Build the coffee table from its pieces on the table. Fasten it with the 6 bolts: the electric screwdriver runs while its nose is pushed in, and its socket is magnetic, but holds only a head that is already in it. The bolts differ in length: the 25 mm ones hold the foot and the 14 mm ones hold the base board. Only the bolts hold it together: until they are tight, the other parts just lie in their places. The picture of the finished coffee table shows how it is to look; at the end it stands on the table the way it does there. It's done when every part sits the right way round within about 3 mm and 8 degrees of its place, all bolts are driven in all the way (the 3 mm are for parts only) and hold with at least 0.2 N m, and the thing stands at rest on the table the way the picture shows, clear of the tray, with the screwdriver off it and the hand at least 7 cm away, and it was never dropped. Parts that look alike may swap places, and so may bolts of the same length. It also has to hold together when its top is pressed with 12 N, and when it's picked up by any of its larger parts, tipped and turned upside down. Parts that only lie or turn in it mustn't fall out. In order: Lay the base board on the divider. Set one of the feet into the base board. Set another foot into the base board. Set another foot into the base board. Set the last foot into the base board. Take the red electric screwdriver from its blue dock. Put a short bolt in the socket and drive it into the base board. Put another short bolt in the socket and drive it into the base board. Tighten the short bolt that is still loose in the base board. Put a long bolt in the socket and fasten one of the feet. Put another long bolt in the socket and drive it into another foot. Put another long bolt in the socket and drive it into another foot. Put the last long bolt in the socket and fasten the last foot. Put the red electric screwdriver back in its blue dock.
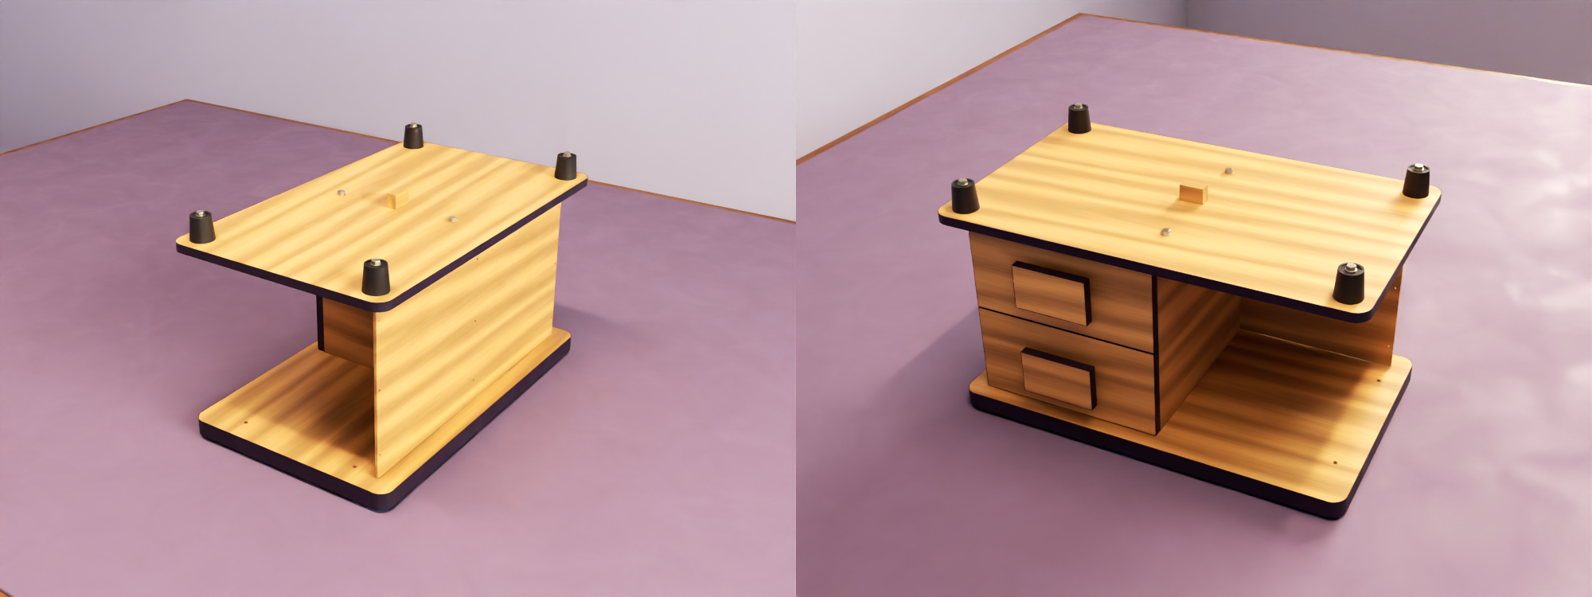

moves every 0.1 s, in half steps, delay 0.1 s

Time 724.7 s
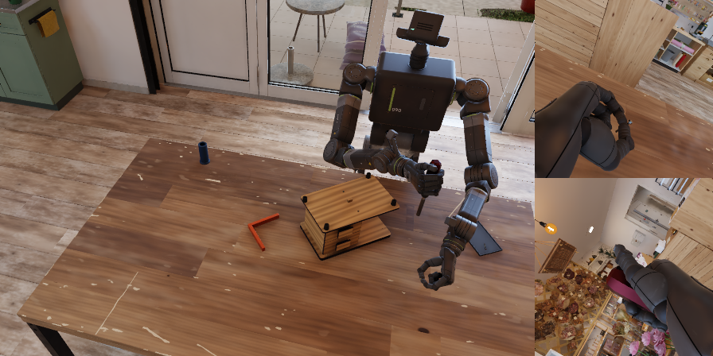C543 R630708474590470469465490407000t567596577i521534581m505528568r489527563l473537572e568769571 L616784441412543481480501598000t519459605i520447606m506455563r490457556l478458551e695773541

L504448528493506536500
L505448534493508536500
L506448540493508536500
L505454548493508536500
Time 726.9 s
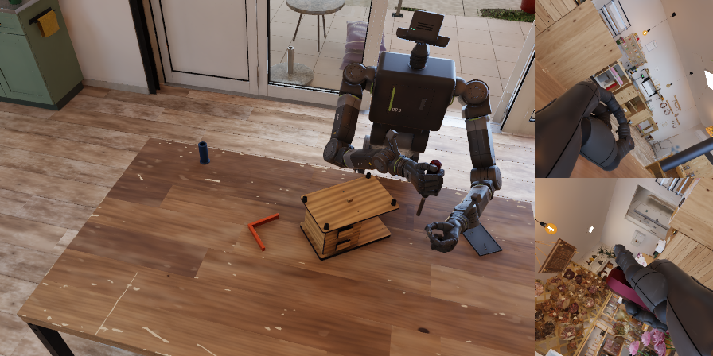C543 R630708474590470469464490407000t567596577i521534581m505528568r489527563l473537572e569769571 L621759463402483491491502600000t519459605i520447606m506455563r490457556l478458551e708787554

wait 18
L496496509
L491496518
L488496533
L485496546
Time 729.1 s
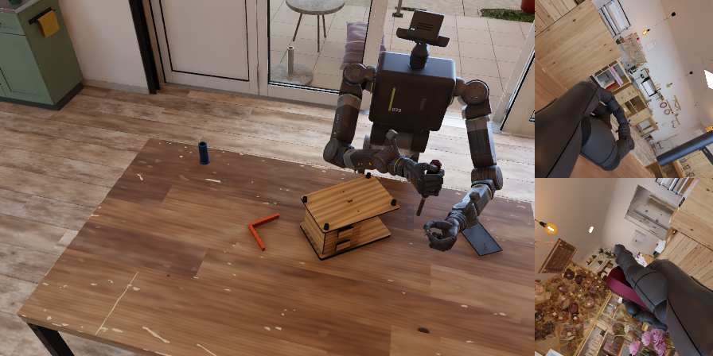C543 R630708474590470469465490407000t567596577i521534581m505528568r489527563l473537572e568769571 L619759467402483491490502600000t519459605i520447606m506455563r490457556l478458551e710787555

L480494555500502502500
L480494555
L484496544500500500500
L488498533
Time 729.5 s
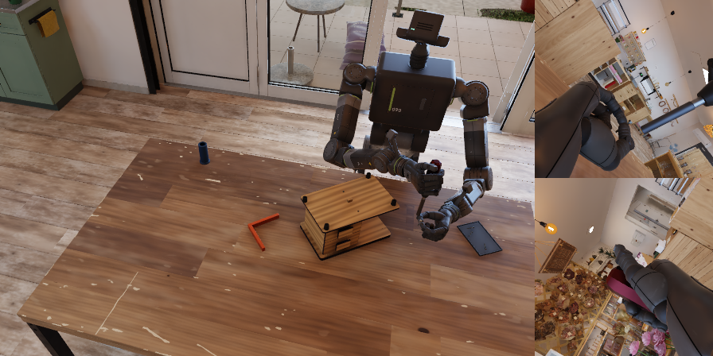C543 R630708474590470469465490407000t567596577i521534581m505528568r489527563l473537572e568769571 L616759476402482491491501600000t519459605i520447606m506455563r490457556l478458551e704796564

L493498518
L498496509
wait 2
L498496502
hold
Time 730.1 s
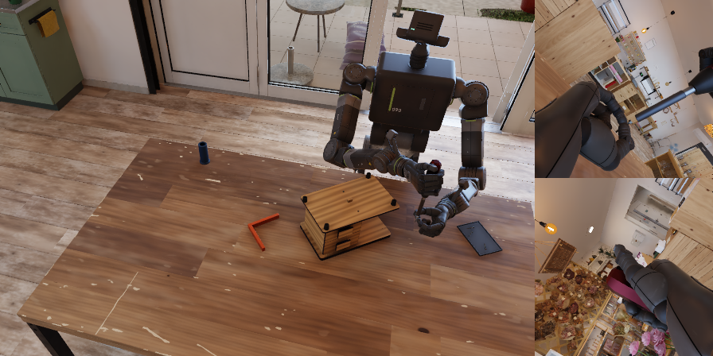C543 R630708474590470469464490407000t567596577i521534581m505528568r489527563l473537572e568769571 L615759478402482491491501600000t519459605i520447606m506455563r490457556l478458551e702797566

hold
Lt501489494
hold
hold
hold
Lt501489493
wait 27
L498494502
L498490502
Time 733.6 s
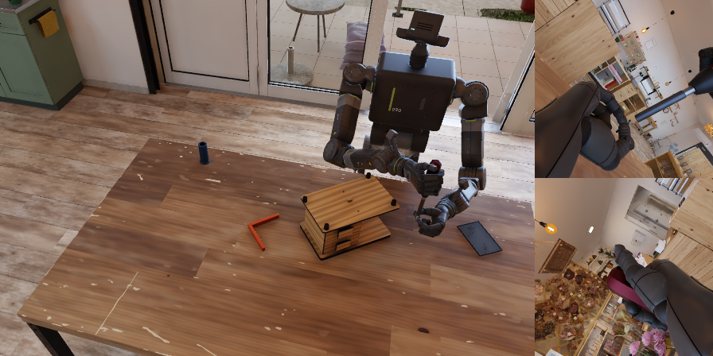C543 R630708474590470469464490407000t567596577i521534581m505528568r489527563l473537572e568769571 L615758478402482491491501600000t519459605i520447606m506455563r490457556l478458551e702797566

L499486504
L499488504
L498490502
L498490502
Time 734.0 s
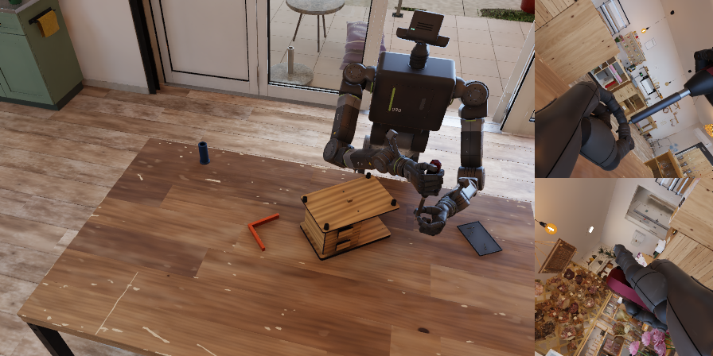C543 R630708474590470469464490407000t567596577i521534581m505528568r489527563l473537572e568769571 L615757478402483491491501600000t519459605i520447606m506455563r490457556l478458551e701797566

L498488502
L497486505
L496484503
L496486503t501489493
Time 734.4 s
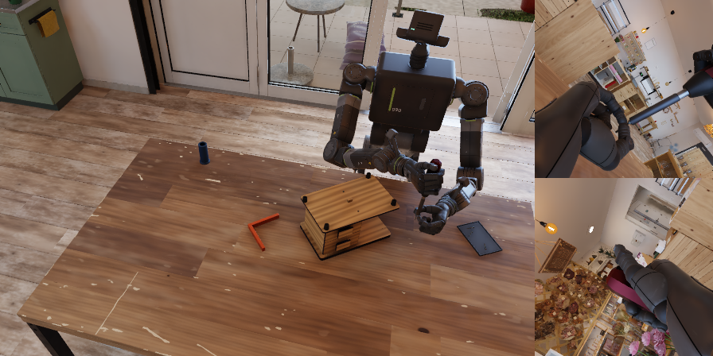C543 R630708474590470469465490407000t567596577i521534581m505528568r489527563l473537572e568768570 L615755478402482491491501600000t519459605i520446607m506455563r490457556l478458551e700797566

L496486503i502512491
L496488503
L496488503e501496494
L496488503
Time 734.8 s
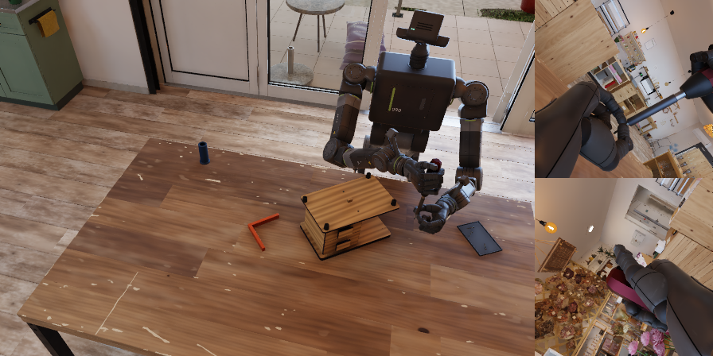C543 R629707474590471469465489407000t567596577i521534581m505528568r489527563l473537572e568768570 L614754478402482491491501600000t518459605i519446606m506455563r490457556l478458551e699797565

L498488502e509494492
L499488504
hold
hold
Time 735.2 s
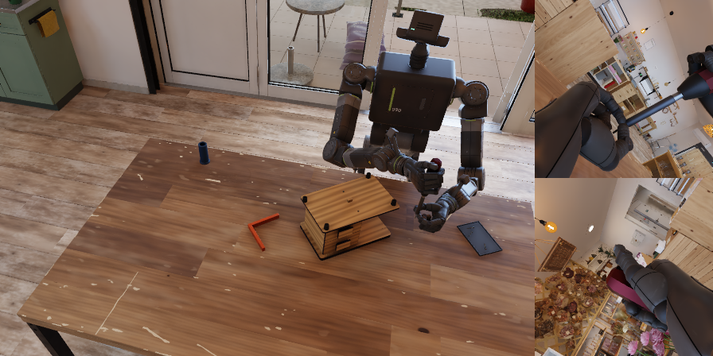C543 R630707474591471469465489407000t567596577i521534581m505528568r489527563l473537572e568768570 L614753479402482491491501600000t518459605i519446606m506455563r490457556l478458551e700796564

hold
hold
hold
hold
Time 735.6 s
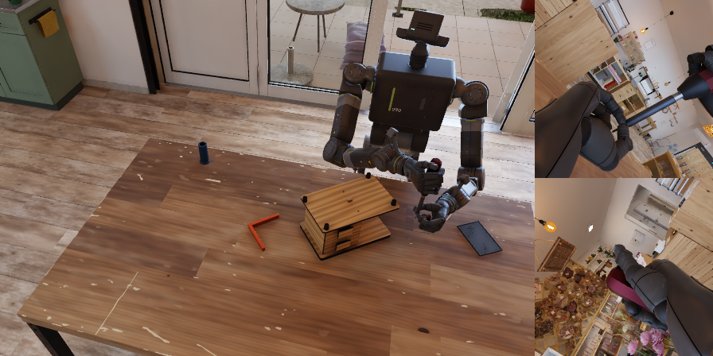C543 R630707474591471469465490407000t567596577i521534581m505528568r489527563l473537572e568768570 L614753479402482491491501600000t518459604i519446606m506455563r490457556l478458551e700796564

hold
hold
hold
hold
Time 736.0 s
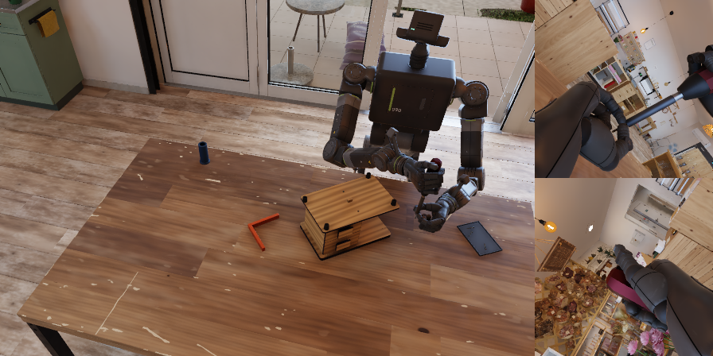C543 R630707474591471469465490407000t567596577i521534581m505528568r489527563l473537572e568768570 L614753479402482491491501600000t518459605i519446606m506455563r490457556l478458551e700796564

hold
Lt503489494
Lt502494497i502508495
L500498502t500499499i500501499
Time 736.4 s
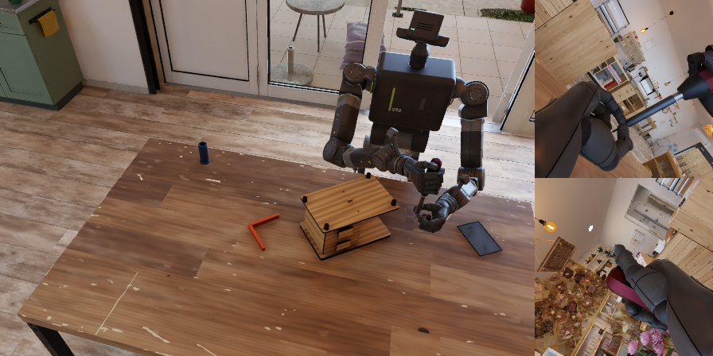C543 R630707474591471469465490407000t567596577i521534581m505528568r489527563l473537572e568768570 L614754479402482491491501600000t519459605i522446607m506455563r490457556l478458551e700796564

Lt499501500i499499500
L500498502t499502500i498498500
Lt500503500i499497500
L499498504t500503500i499497500
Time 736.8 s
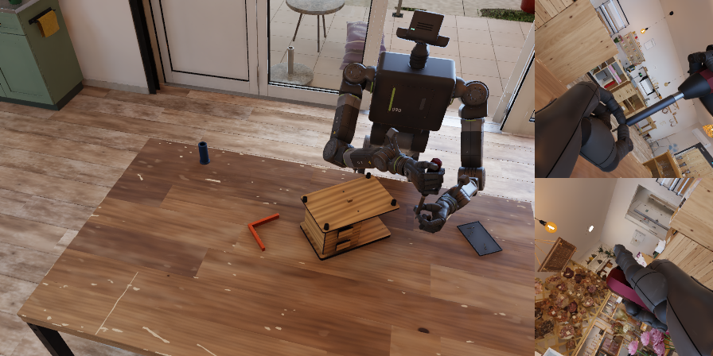C543 R630707474590471469465489407000t567596577i521534581m505528568r489527563l473537572e568768570 L614754479402482491491501600000t518461604i519445606m506455563r490457556l478458551e701796564

L505498503t500505501i499494501m500501503r500502502l500501502
L519498504t500505501i499494501m500500506r500502504l500501503
L534498506t500504501i499495501m500500506r500502507l501502506
L546502507t500503501m500500506l500500504e553492502
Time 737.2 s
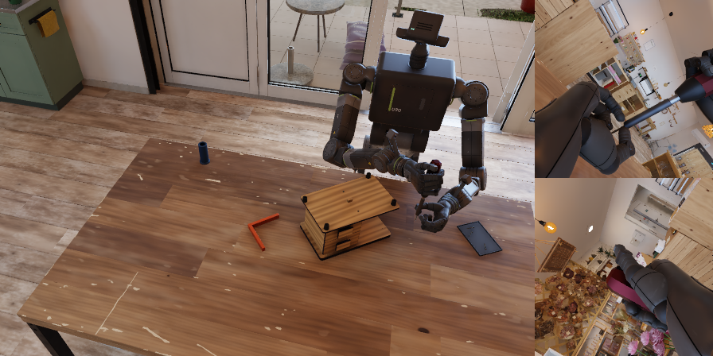C543 R629709474590470469465490407000t567596577i521534581m505528568r489527563l473537572e568769571 L618754479402482491491502600004t518466605i518438607m506455568r490459560l478460554e704796565

L544502507i500500501m500501504l500500502
L525502505i500501500m500501504r500500502l500500502
Lm500500502r500500502
L496498503m500500502r500500502
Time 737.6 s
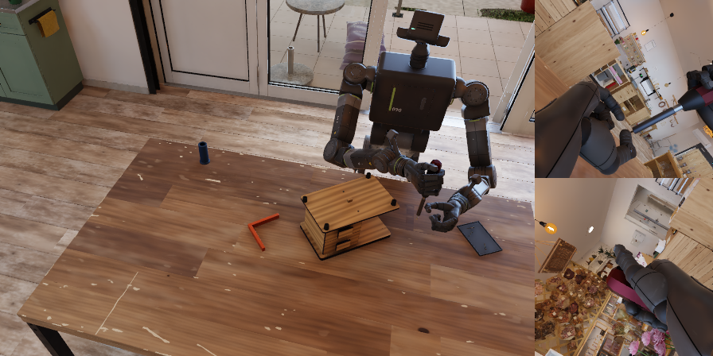C543 R630708474590470469465490407000t567596577i521534581m505528568r489527563l473537572e568769571 L624754480402482491491501600005t517468606i518437608m506457573r490459564l478460558e711795565

Li500501500l500500501
hold
Ll500500501
Ll501501501
hold
hold
Lr500500501
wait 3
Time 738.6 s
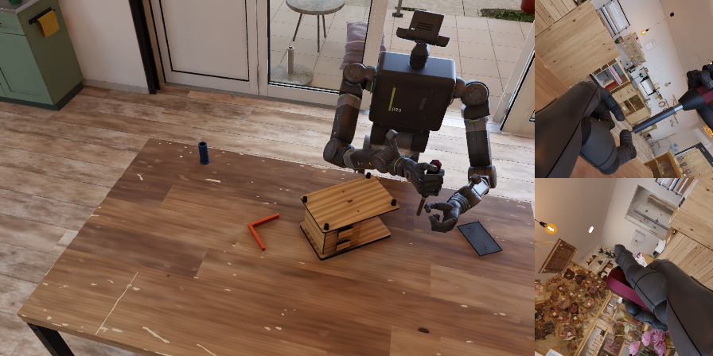C543 R630708474590470469464490407000t567596577i521534581m505528568r489527563l473537572e568769571 L624754480402482491491501600005t517468606i518438608m506457574r490459566l479461559e711795565

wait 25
R489496508 L493494505501502496500
R478498513500504502500 L482490512500502492500
R455502521500508502500 L462480524501506484500
R434502529500512500500 L444474536501508473500
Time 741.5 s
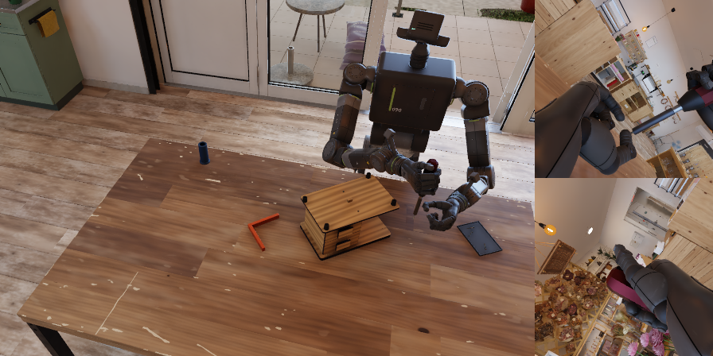C543 R625709476589470466462490408000t567596577i521534581m505528568r489527563l473537572e567771573 L620753482401489493493501600005t517468606i518438608m506457574r490459566l479461559e708795565

R416504537500516500500 L431470544501510465500
R405506543500518500500e462538544 L428474549501510463500
R401506544498518500500e442528548 L428482549500510461500
R399506545498518502500 L428490549500512461500
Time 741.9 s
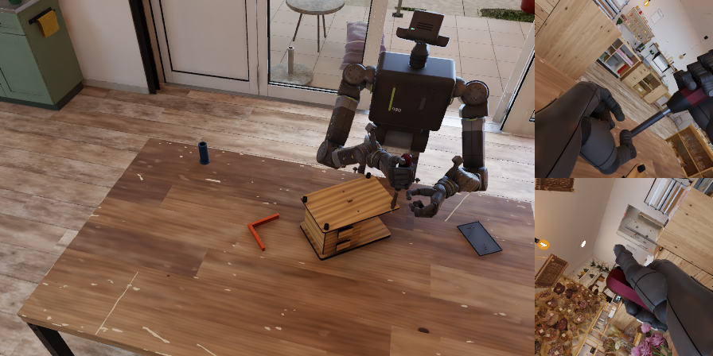C543 R603711485583470454449490414000t567596577i521534581m505528568r489527563l473537572e560779582 L604750493402518501502501600005t517468606i518438608m506457574r490459566l479461559e699792559

R398506543500518502500e447522549 L426496547498512462500e475456448
R400506540500518500500 L425502545499512464500e481446445
R400506540498520500500 L429508545497512462500e480440443
R400508542498520502500 L430512547497512462500e478434443
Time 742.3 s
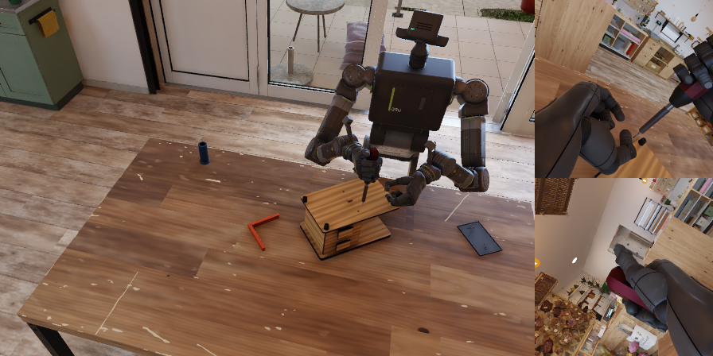C543 R584713492577470444439490421000t567596577i521534581m505528568r489527563l473537572e550784592 L591751501409540508509501600005t517468606i518438608m506457574r490459566l479461559e693782548

R399510547500518502500 L430520549497512462500e473430446
R402508548500518500500 L428524549495512464500
R406510549500520500500 L428534549495512464500e437454480
R410512549500520500500 L428540549495512462500
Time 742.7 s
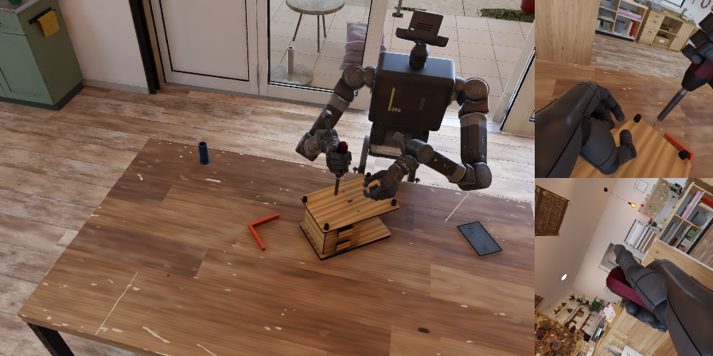C543 R560716502567470432427490432000t567596577i521534581m505528568r489527563l473537572e543787605 L574760512426566514519501598005t517468606i518438608m506457574r490459566l479461559e684770540

R410514551500520502500e469508567 L433544544493510465500
R412518552500520502500 L437546541491510467500
R432526550500516500500 L451536532493508475500e447470500
R460538543500512500500 L468522525497506484500e468466492
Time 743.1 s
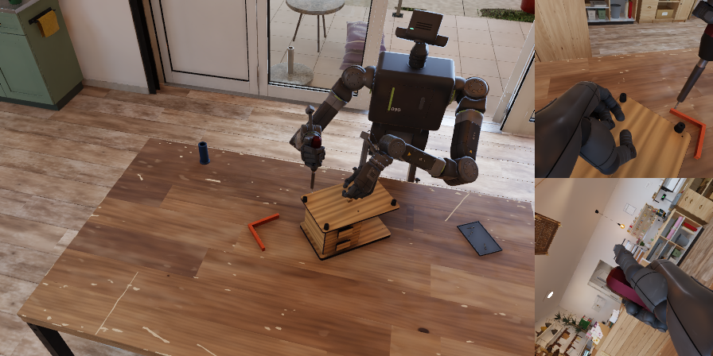C543 R544720511559470425420490441000t567596577i521534581m505528568r489527563l473537572e538790619 L563768520441580515525501597005t517468606i518438608m506457574r490459566l479461559e670763540

R485540525500508502500 L488510513498502492500
R498532509 L499502504
R504516501
hold
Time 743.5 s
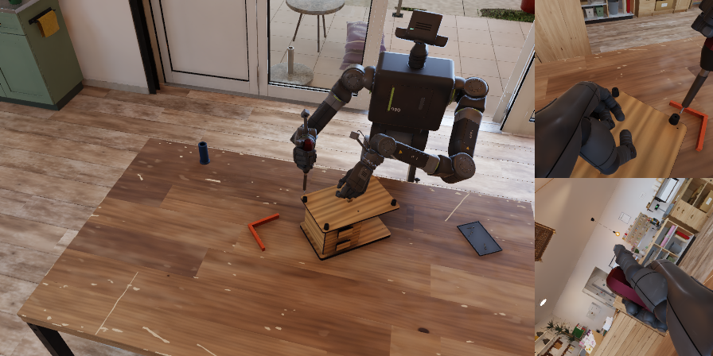C543 R542728514556470423418489444000t567596577i521534581m505528568r489527563l473537572e540793626 L561770521444582515526501597005t517468606i518438608m506457574r490459566l479461559e669761539

R502498502500500500500
hold
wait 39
R504498501
R506502501
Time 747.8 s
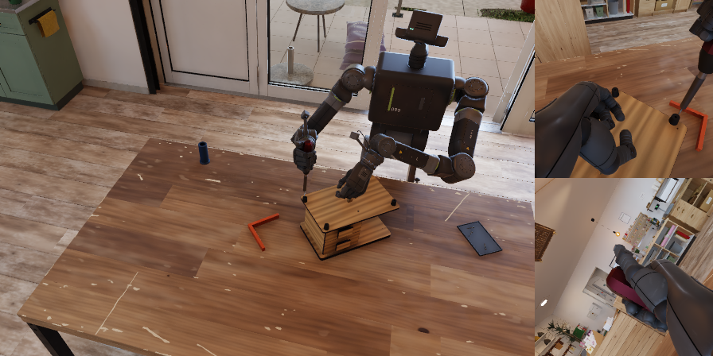C543 R541728514556469423418489444000t567596577i521534581m505528568r489527563l473537572e540793626 L561770521444582515526501597005t517468606i518438608m506457574r490459566l479461559e669761539

R506504501
R506504501
R504504501
R504504501
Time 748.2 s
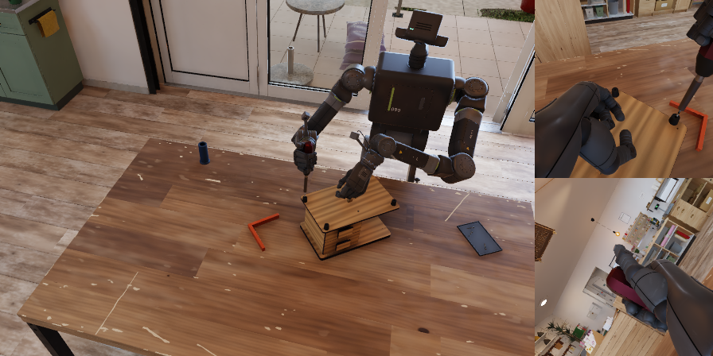C543 R542729514556469423418489444000t567596577i521534581m505528568r489527563l473537572e541794626 L561770521444582515526501597005t517468606i518438608m506457574r490459566l479461559e669761539

R502502502
R502502502
R502502502
R505504503
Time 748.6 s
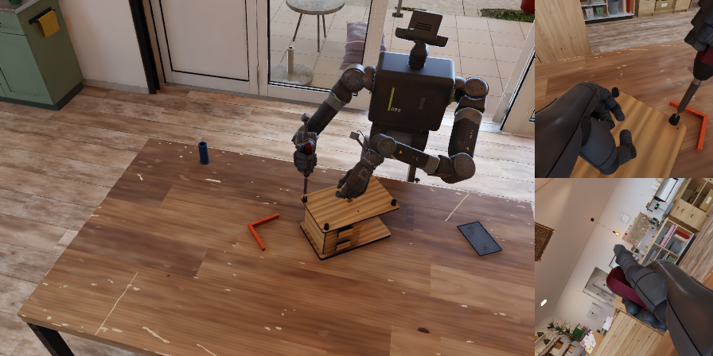C543 R542731514556469423418490444000t567596577i521534581m505528568r489527563l473537572e541794627 L561770521444582515526501597005t517468606i518438608m506457574r490459566l479461559e669761539

R505504505
R506502509
R506498511
R507498513
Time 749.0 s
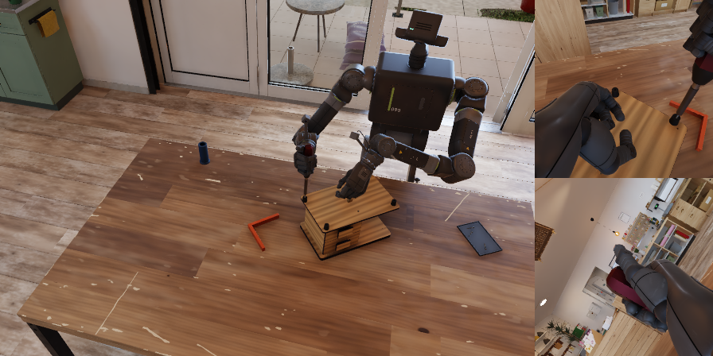C543 R542732515556469423418489444000t567596577i521534581m505528568r489527563l473537572e542795629 L561770521444582515526501597005t517468606i518438608m506457574r490459566l479461559e669761539

R506500511
R506500511
R506500511
R506502509
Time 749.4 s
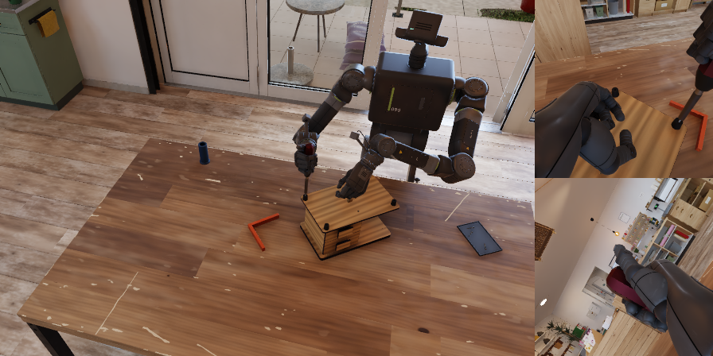C543 R543733517556469423418489444000t567596577i521534581m505528568r489527563l473537572e543796631 L561770521444582515526501597005t517468606i518438608m506457574r490459566l479461559e669761539

R503504505
R503504504
R502504502
R502504502
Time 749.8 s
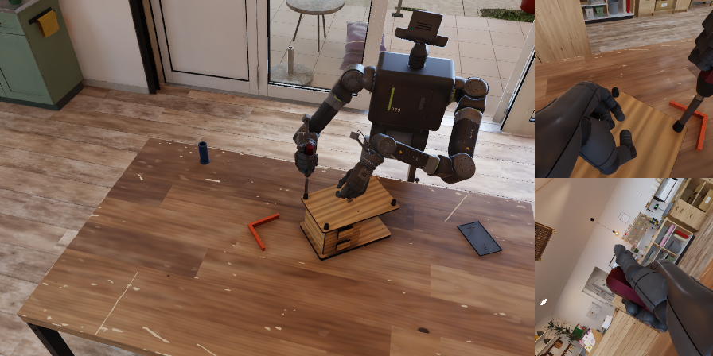C543 R543735518556469423418489444000t567596577i521534581m505528568r489527563l473537572e543796632 L561770521444582515526501597005t517468606i518438608m506457574r490459566l479461559e669761539

hold
R502496500
hold
hold
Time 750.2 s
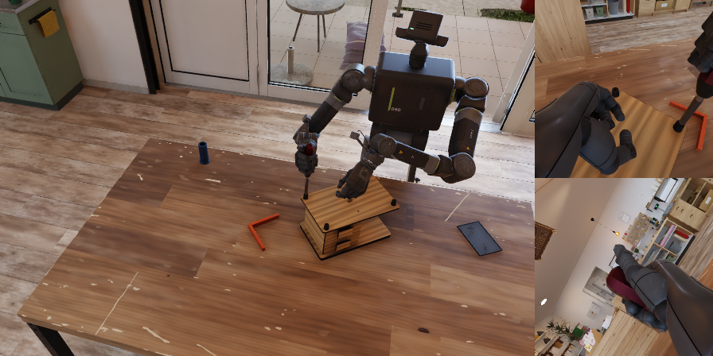C543 R543735518556470423418489444000t567596577i521534581m505528568r489527563l473537572e543796632 L561770521444582515526501597005t517468606i518438608m506457574r490459566l479461559e669761539

hold
hold
hold
hold
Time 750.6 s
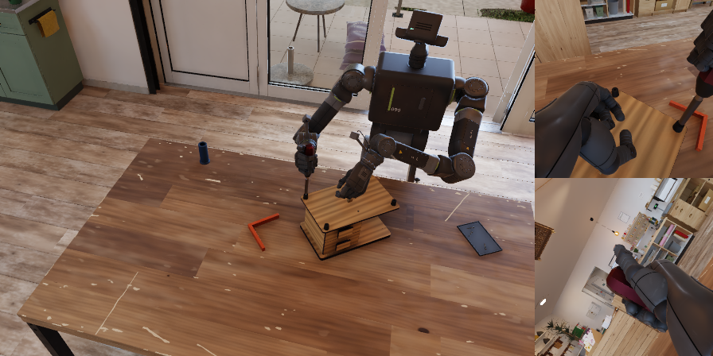C543 R543735518556469423418490444000t567596577i521534581m505528568r489527563l473537572e543796632 L561770521444582515526501597005t517468606i518438608m506457574r490459566l479461559e669761539

hold
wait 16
R502498502
R500502500
R500506500
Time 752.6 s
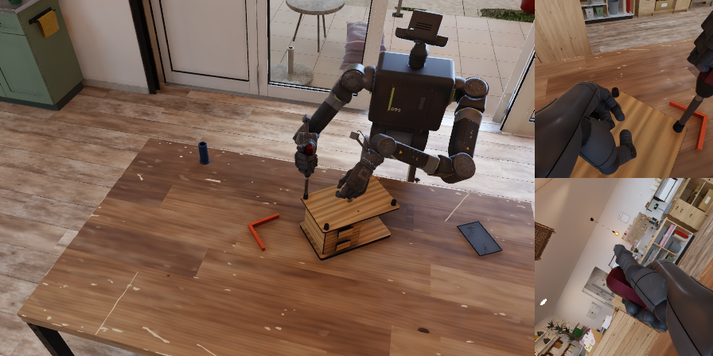C543 R543735518556469423418489444000t567596577i521534581m505528568r489527563l473537572e543796632 L561770521444582515526501597005t517468606i518438608m506457574r490459566l479461559e669761539

R500508500
hold
R500506500
hold
